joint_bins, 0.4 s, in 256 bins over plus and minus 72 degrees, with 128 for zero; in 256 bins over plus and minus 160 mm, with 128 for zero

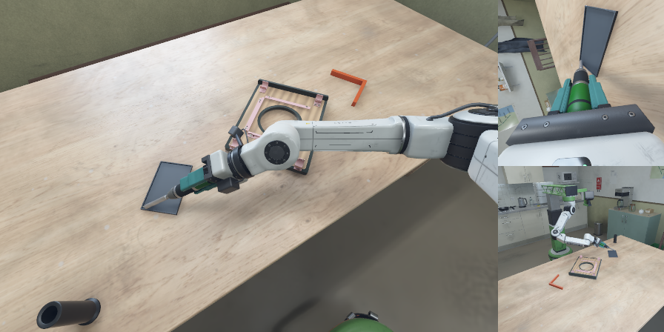R joints 66 62 -113 107 -90 25 42, 757 156 93, 34 78 -53, -8 -53 -84, 31. Torso joints 406. Base. Head -31 59. Camera 500 160 552, 44 -27 -86, -52 -85 0

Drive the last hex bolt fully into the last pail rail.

126 130 128 128 127 128 164 0 128 128 128 128 128 128
